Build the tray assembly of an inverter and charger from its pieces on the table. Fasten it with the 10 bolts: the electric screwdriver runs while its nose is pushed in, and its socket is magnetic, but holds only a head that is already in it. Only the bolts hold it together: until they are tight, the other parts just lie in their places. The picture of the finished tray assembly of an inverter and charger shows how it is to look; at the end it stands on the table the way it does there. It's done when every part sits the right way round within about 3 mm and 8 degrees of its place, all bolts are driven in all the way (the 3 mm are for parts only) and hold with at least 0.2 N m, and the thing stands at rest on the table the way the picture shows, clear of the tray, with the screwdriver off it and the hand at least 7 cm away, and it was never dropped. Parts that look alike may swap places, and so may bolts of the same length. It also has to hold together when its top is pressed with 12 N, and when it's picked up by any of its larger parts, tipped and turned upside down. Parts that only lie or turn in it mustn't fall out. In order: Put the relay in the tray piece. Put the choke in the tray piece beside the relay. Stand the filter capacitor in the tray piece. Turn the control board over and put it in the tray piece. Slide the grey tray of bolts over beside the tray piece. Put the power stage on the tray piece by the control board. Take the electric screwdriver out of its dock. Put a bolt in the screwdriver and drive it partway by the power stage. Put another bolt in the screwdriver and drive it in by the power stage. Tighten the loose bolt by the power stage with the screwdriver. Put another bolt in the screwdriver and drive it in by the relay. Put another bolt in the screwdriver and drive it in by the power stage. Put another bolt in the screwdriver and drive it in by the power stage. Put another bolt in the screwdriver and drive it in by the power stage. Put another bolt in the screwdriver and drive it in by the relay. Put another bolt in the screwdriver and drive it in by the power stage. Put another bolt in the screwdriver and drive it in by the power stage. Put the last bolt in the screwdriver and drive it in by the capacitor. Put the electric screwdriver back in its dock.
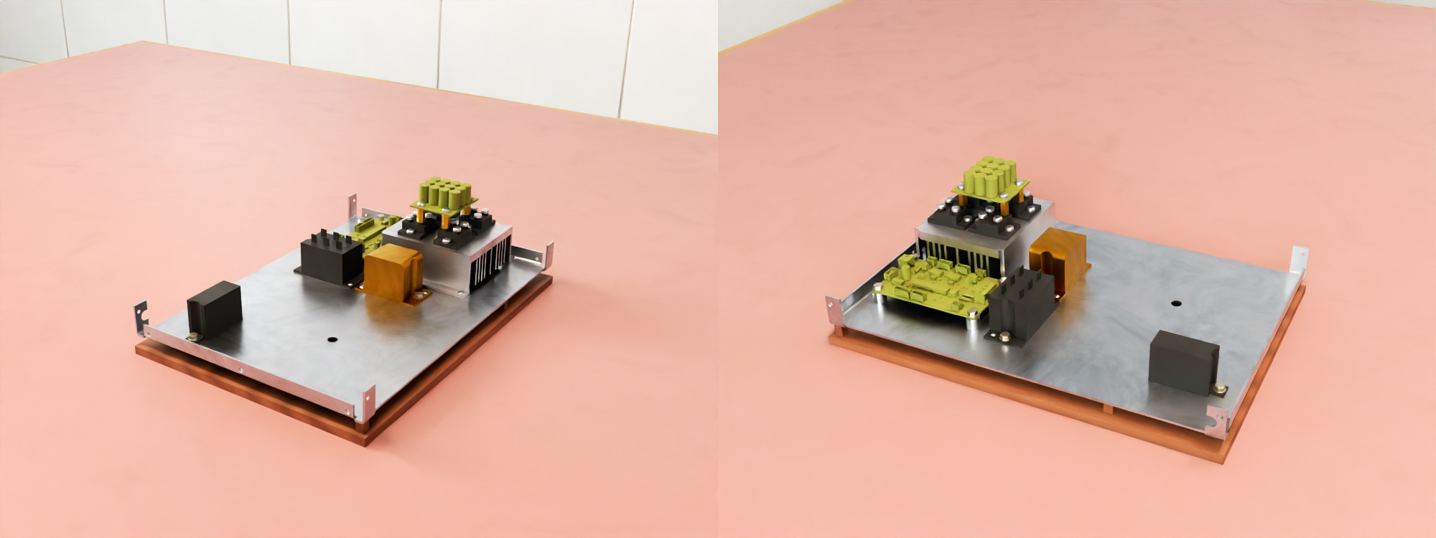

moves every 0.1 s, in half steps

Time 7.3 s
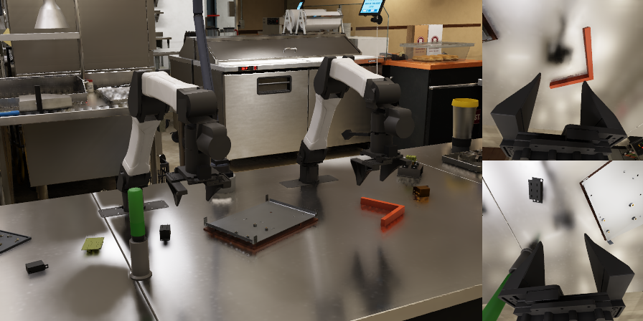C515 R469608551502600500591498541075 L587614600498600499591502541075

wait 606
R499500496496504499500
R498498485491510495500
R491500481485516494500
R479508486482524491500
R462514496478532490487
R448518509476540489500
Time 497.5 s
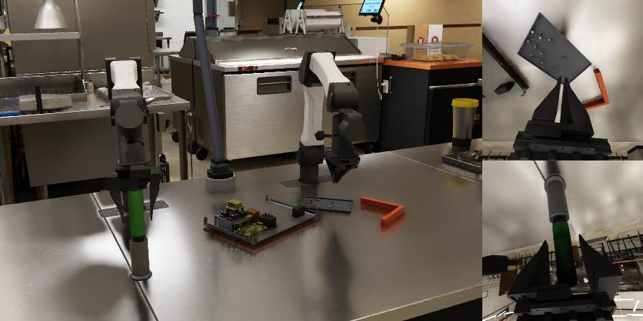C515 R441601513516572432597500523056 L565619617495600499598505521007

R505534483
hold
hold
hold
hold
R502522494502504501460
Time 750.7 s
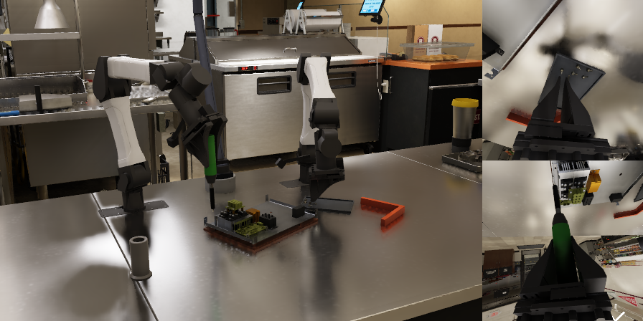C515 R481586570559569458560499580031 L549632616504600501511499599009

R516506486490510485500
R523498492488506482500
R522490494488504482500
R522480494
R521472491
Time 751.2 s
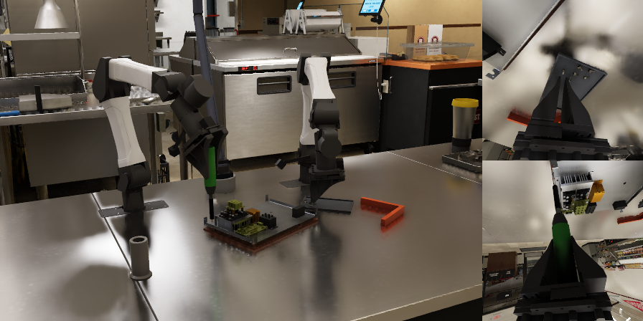C515 R481592571557570458561498579031 L549632615504600500510499599009

R520466489486502482500
hold
hold
hold
R515466490
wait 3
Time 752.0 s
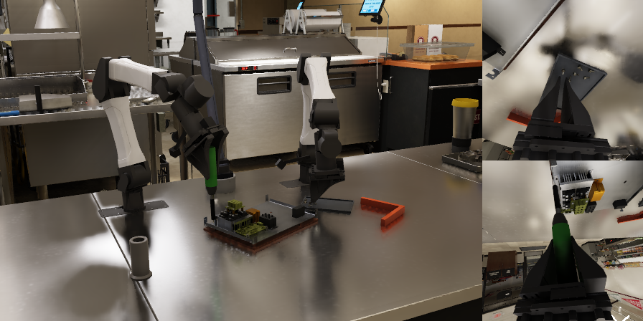C515 R482592570558569458561498580031 L549632615504600500510499599009

hold
hold
hold
hold
hold
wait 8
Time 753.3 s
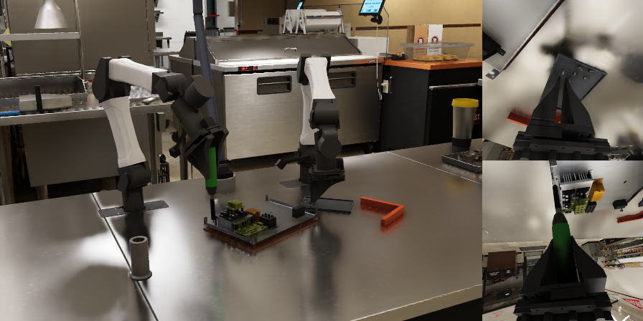C515 R482592570558569458561498580031 L549632616504600500511499599009

hold
hold
hold
hold
hold
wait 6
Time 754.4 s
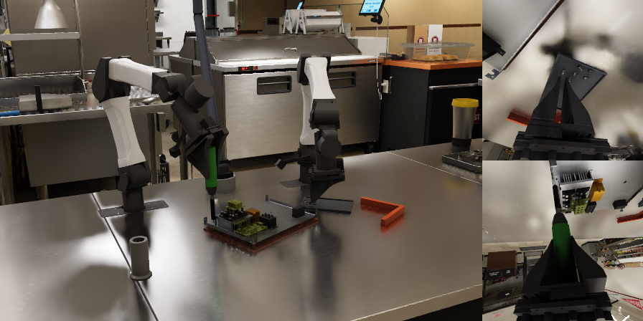C515 R482592570558569458561498580031 L549632616504600500511499599009

hold
hold
hold
hold
hold
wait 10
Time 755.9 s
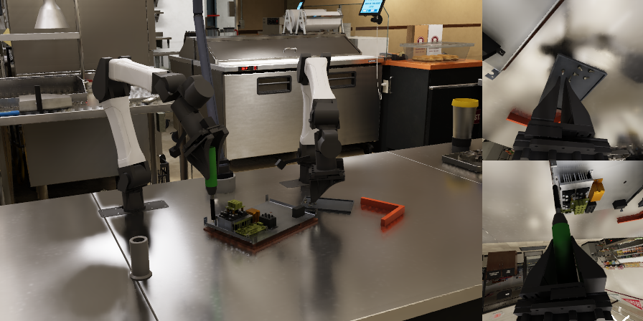C515 R482592570558569458561498580031 L549632616504600500511499599009

hold
hold
hold
hold
hold
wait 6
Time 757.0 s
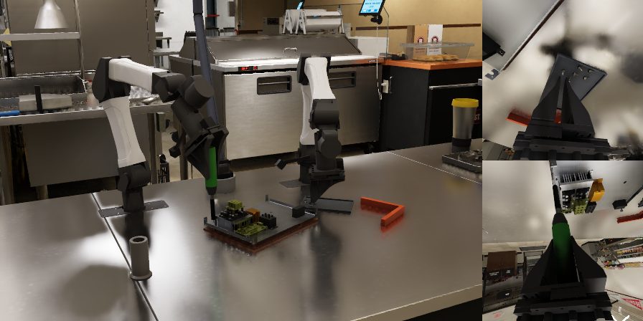C515 R482592571558569458561498580031 L549632616504600500511499599009

hold
hold
hold
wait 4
L504514501
R515466490 L499512498501504504500
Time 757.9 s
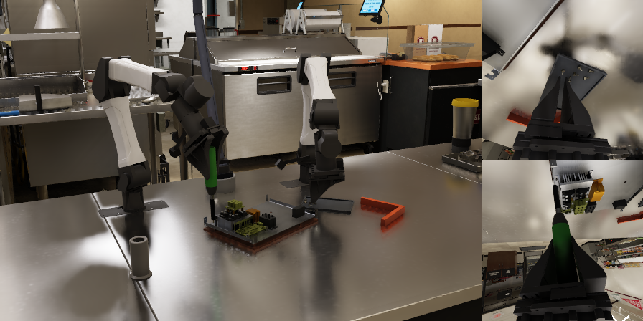C515 R482592571558570458561498580031 L549632616504600501511499599009

R517468490488504484500 L494508492498512514503
R519472491 L495506486495516517503
R519474493 L498504479495516519496
R519476493 L500502477493512517500
R517474492
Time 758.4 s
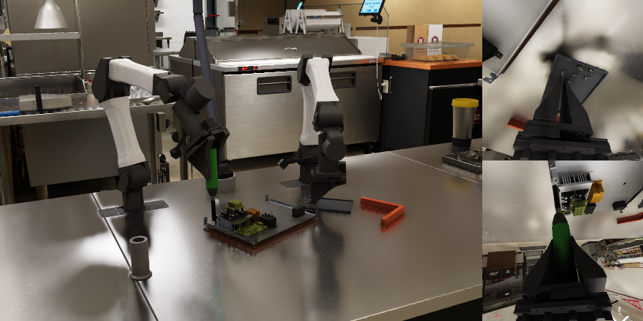C515 R483593571558570458560498580031 L550633616498600501515499599005

hold
hold
hold
hold
hold
hold
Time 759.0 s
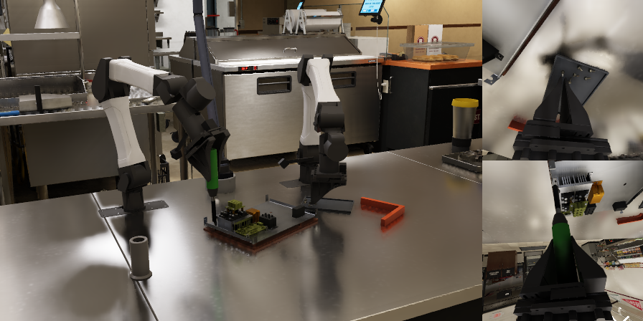C515 R483594571558570457561498579031 L549633615496600501517500599005

hold
hold
hold
hold
hold
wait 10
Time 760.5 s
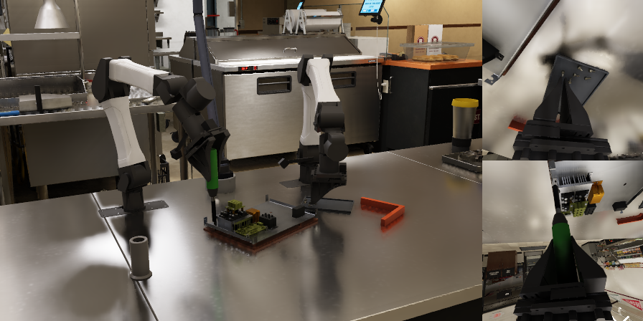C515 R483594571558570457561498579031 L549633615496600501517500599005

hold
hold
hold
hold
hold
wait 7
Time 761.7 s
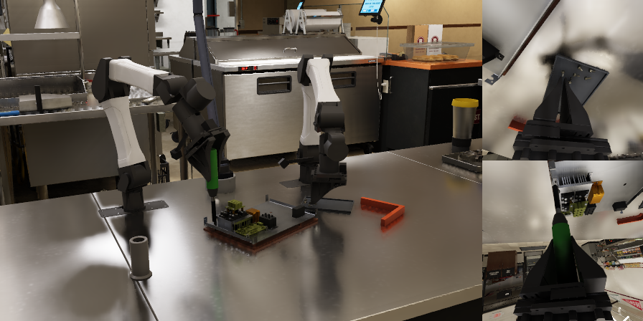C515 R483594571558570457561498579031 L549633615496600500517500599005

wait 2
L499498481
R515466490 L498504483
R517468490 L497510487493502504500
L498516493
R517472490 L497520503
R517472490 L496520505499502504500
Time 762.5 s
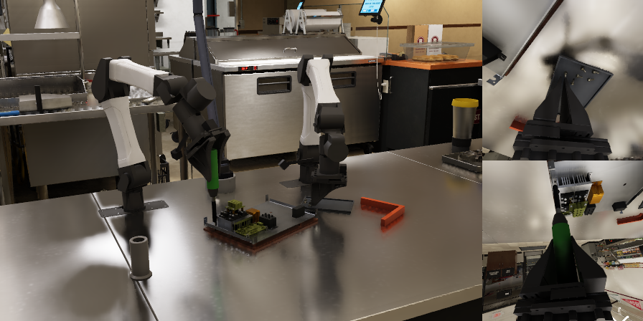C515 R483594571558569457561498580031 L549635615496600498517502599005

R517474490 L496516501
R517472490 L497514495
R519472491 L496514491
L497516489
R518470488
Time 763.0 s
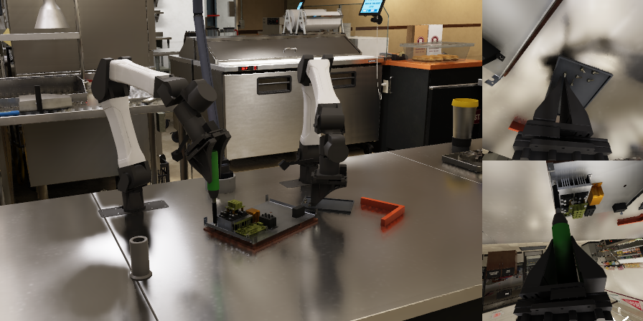C515 R483595572558569457561498580031 L549635614496600498517502599005

R516470488 L497516487
R516472486
R514474485
R514476487490502485500
R514476487
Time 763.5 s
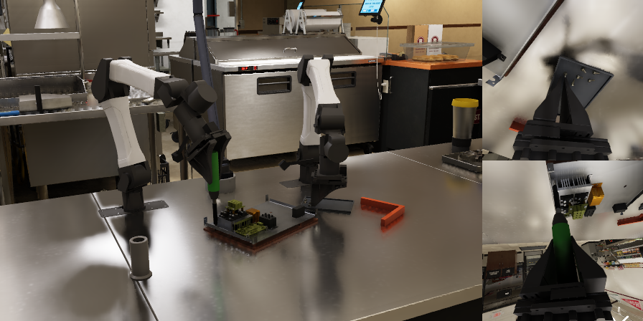C515 R483596572558569457561498579031 L549635614495600498517502599005

hold
hold
hold
R513476489491502487500
R510484494494500492500
R507486496
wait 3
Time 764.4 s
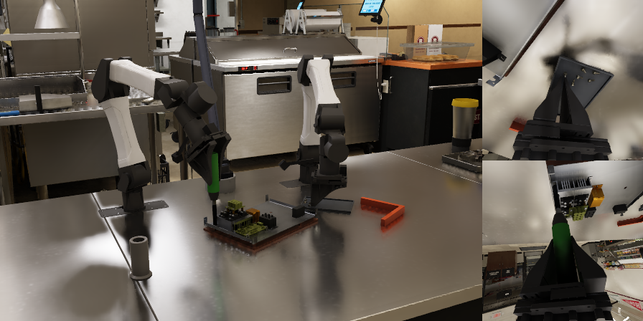C515 R483597572558570457561498580031 L549635614495600498517502599005

R508484494494500492500
hold
hold
hold
hold
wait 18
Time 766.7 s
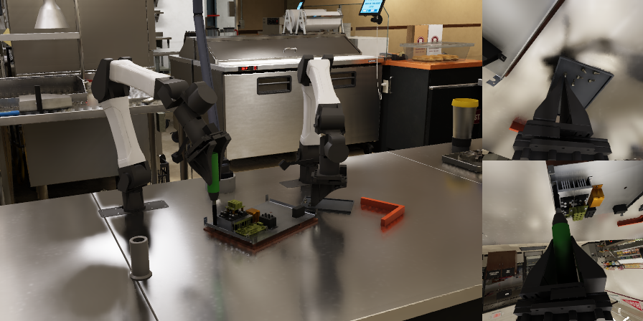C515 R483597572558570458561498580031 L549635614495600498517502599005

hold
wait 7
R510480492 L500508494
R518474486492500490500 L504490499498502499500
R520476487494500492500 L507474504499504496500
R504500499500500500500 L512472503
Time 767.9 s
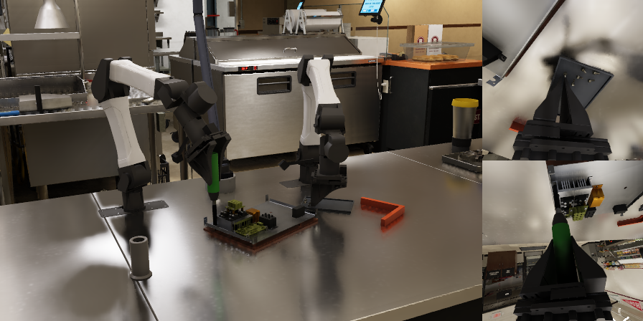C515 R483597572558570458561498580031 L549634614495600499517502599005

R487526511506500508500 L513476506500502494500
R472550519512500518500 L511496507502502494500
R462572527517500528500 L510514509505502495500
R452586532522500535500 L510518509
R444592537524500540500
R445592535524500540500
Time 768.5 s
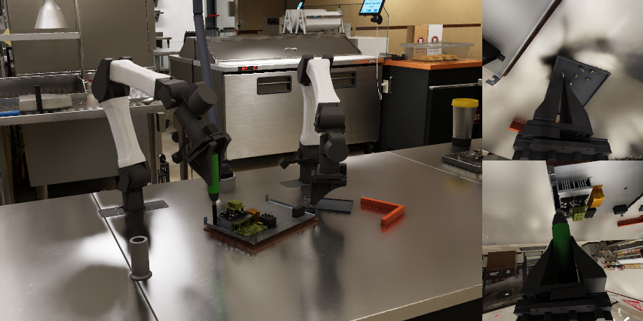C515 R484598573558570459560497580031 L549634615496600500517501599005

R445588533
R445584533
hold
hold
R444580532
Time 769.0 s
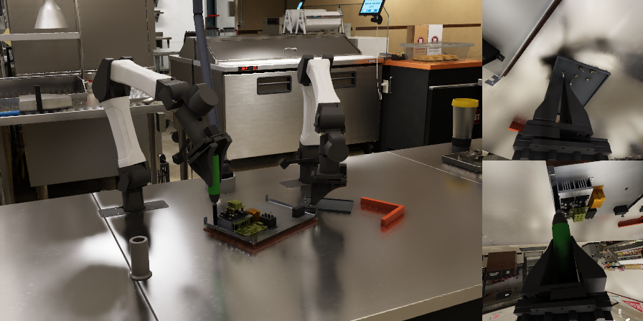C515 R484599572557571459560497580031 L549634615496600500517501599005

hold
R445578533
R445576533
R446576531
hold
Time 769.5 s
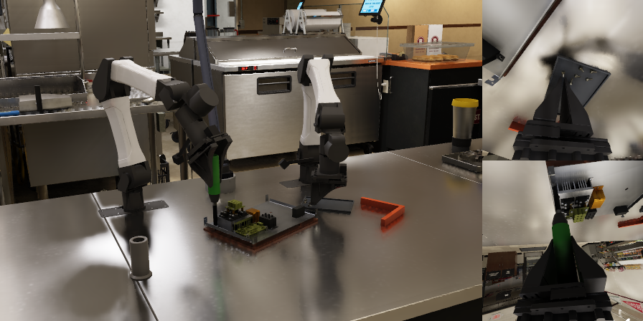C515 R484599572557571459560497580031 L549634615496600500517501599005

R448574531522500535500
hold
R450572532
hold
R450570530
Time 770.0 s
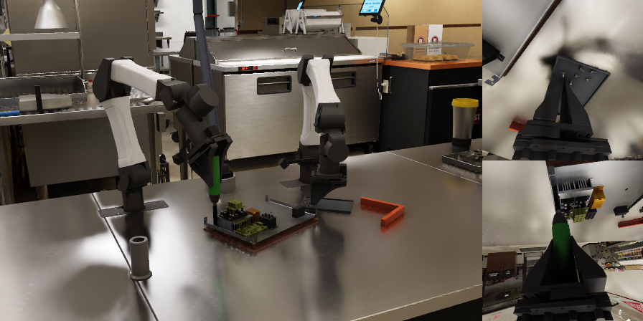C515 R484599572557571459560497580031 L549634615496600500517501599005

hold
R450568530
hold
R452566531
R453566529
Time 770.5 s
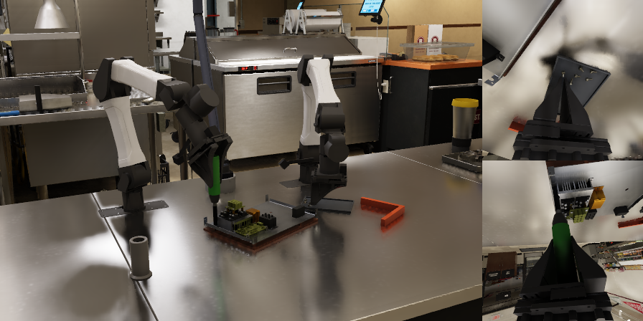C515 R484599572557571459561497580031 L549634615496600500517501599005

hold
hold
R452566531
hold
hold
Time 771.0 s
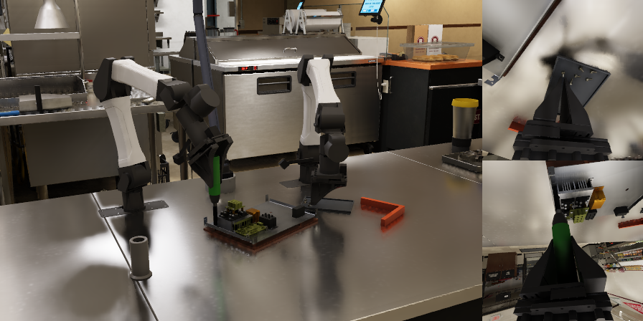C515 R484599572557572459560497580031 L549634615496600500517501599005

hold
hold
R450568530
hold
hold
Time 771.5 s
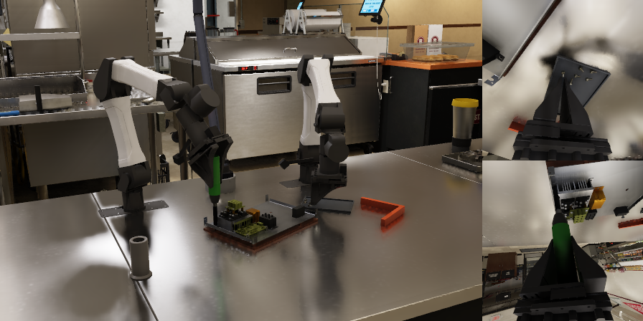C515 R484599572557572459560497580031 L549634615496600500517501599005

hold
hold
hold
hold
hold
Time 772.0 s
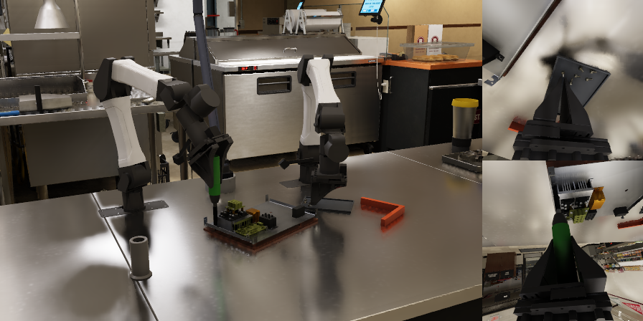C515 R484599572557572460560498580031 L549634615496600500517501599005

hold
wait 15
R453564529
R465542522513502520500 L509516506
R482514512503500505500 L508516502
R495484505496500493500 L507516498
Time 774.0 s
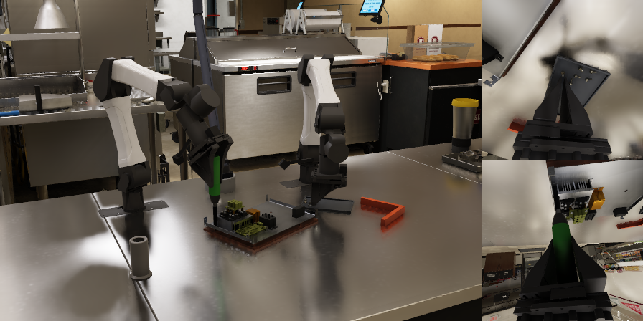C515 R484599572557571459560498580031 L549634615496600501517500599005

R506456500488500482500 L507516496
R512444495486500475500 L508514492
R514432493483500471500 L508514488
R509430496483500471500 L508512486
R503434503 L509514484
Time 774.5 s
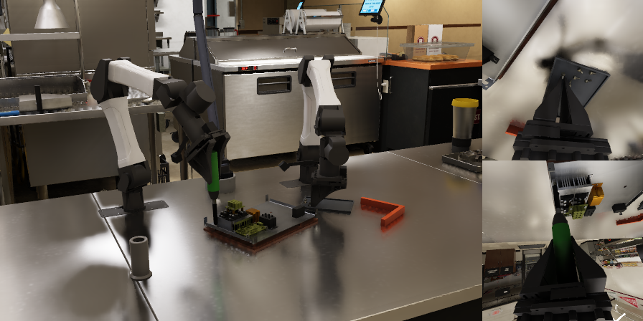C515 R483594572560567456560499580031 L549636616495600503517498599005

R503452505492496483500 L509514484
R502472507500494494500 L509516484
R509470511502490499500
R520454518502484499500
R540426528499478496500
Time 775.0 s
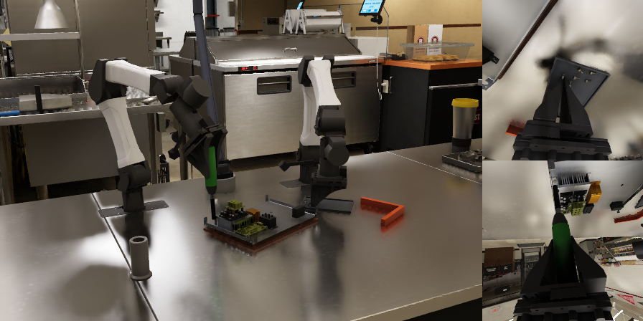C515 R482592573561567457558499581031 L549636616495600503517498598005

R560404537498470491500
R584392558495462488500
R597388572495456488500
R596394582495454488500
R593402592495452488500
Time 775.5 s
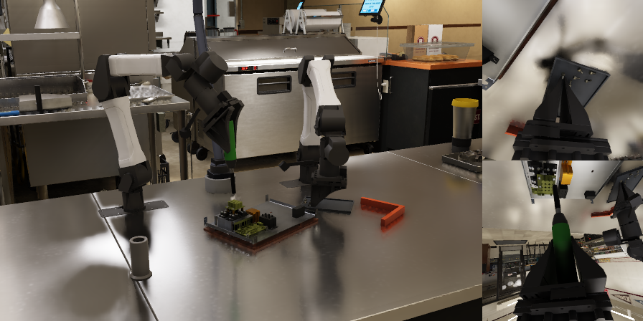C515 R497576583571564470540499592031 L549636616495600503517498598005

R587406600496452491500
R578412608496452491500
R574410617496452491500
R567412620497454489500
R559416618497456487500
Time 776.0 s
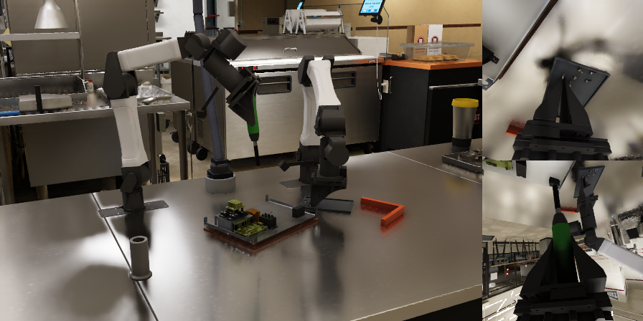C515 R512562603579560489514500599031 L549636615495600503517498598005

R550422607497460487500
R538436587497468489500
R526448563498476491500
R518460542498484491500
R511468528
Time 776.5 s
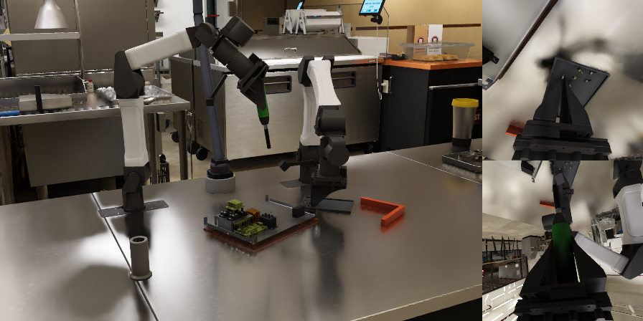C515 R517555617582557501498500600031 L549636616495600503517498598005

R509472519
R508472515498492491500
hold
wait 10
L507516481
L508518479
